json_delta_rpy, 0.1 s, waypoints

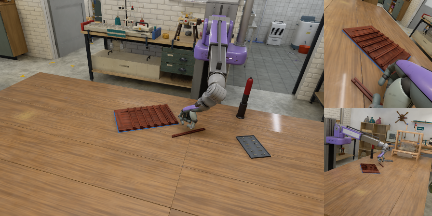R 753 -52 42, 30 -6 -95, -58 -81 -12, 6, tips 17 30 104, 18 65 105, 6 36 86, -9 31 78, -18 32 70. Base. Camera 1623 38 663, -83 -20 -52, -27 96 5

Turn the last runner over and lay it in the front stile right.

{"arm": {"position": {"x": -7.4, "y": 4.2, "z": 0.0}, "rotation": {"roll": -0.9, "pitch": -1.8, "yaw": -9.0}, "thumb": {"thumb_x": 0.0, "thumb_y": -0.1, "thumb_z": 0.0}, "index": {"index_x": -0.1, "index_y": -0.4, "index_z": 0.3}, "middle": {"middle_x": -0.1, "middle_y": 0.1, "middle_z": 0.2}, "ring": {"ring_x": -0.1, "ring_y": -0.1, "ring_z": -0.5}, "little": {"little_x": 0.4, "little_y": 0.6, "little_z": 0.4}}, "base": {"forward": -0.1, "left": -0.3, "turn_left": 0.0}}
